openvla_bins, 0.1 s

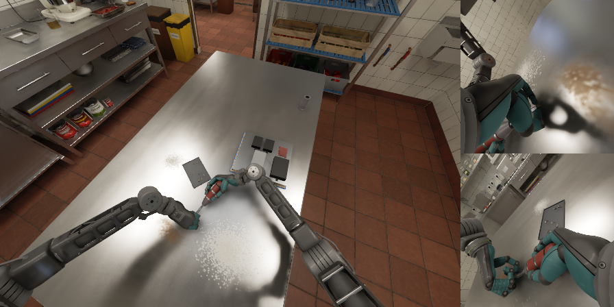R -86 183 675, -62 78 -12, -63 -39 67, 27, tips 16 24 124, 24 65 125, 7 66 126, -10 43 55. L -161 279 670, 24 29 93, -75 -56 36, 4, tips 18 -34 106, 18 -61 108, 7 -43 74, -10 -40 66. Base. Head 1 58. Camera 1477, 0 -52 -85

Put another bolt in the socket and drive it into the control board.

133 120 125 129 129 128 32 128 128 128 128 128 128 128 128 128 128 128 128 128 128 128 128 128 128 0 128 126 127 128 130 127 128 128 127 128 128 126 128 128 128 128 128
